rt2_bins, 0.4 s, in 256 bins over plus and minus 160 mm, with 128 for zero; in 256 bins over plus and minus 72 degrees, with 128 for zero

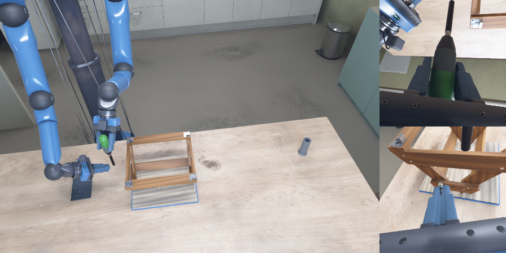R 561 -105 938, 0 86 -50, 100 0 0, 2. L 612 -77 1131, 47 -39 -79, 62 78 -2, 38. Base. Camera 1428 -93 2051, -60 29 -74, 46 89 -3

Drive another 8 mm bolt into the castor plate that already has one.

0 128 128 128 128 128 128 255 96 119 111 126 124 138 178 128 128 128
